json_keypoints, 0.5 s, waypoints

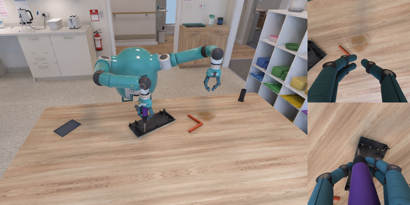R 560 28 902, -5 0 -100, -68 -73 3, 24, tips 0 -19 143, 12 23 145, -12 21 145. L 439 479 999, 0 1 -100, 27 96 1, 10, tips 0 14 146, 12 -12 146, -12 -13 147. Base. Camera 1442 -44 1586, -83 12 -55, 14 99 0
{"right": {"points": [565.7, 28.4, 1021.6, 575.1, 44.5, 901.0, 544.9, 12.4, 902.4], "thumb": [0.0, -19.1, 143.1], "index": [11.5, 23.1, 145.4], "middle": [-11.5, 20.8, 145.4]}, "left": {"points": [439.4, 478.2, 1118.7, 443.2, 493.4, 998.8, 435.3, 464.8, 998.6], "thumb": [0.0, 14.2, 145.9], "index": [11.5, -12.5, 146.1], "middle": [-11.5, -12.6, 146.7]}, "base": [0.0, 0.0, 0.000]}

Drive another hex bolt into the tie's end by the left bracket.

{"right": {"points": [566.0, 29.8, 1019.9, 569.8, 41.0, 899.6, 549.6, 19.9, 900.5], "thumb": [0.0, 6.2, 131.7], "index": [11.5, -0.8, 137.3], "middle": [-11.5, -1.2, 137.5]}, "left": {"points": [439.5, 480.0, 1120.2, 443.6, 495.0, 1000.3, 435.7, 466.6, 1000.1], "thumb": [0.0, 13.5, 145.0], "index": [11.5, -12.6, 146.1], "middle": [-11.5, -12.0, 146.7]}, "base": [-0.2, 0.0, 0.000]}
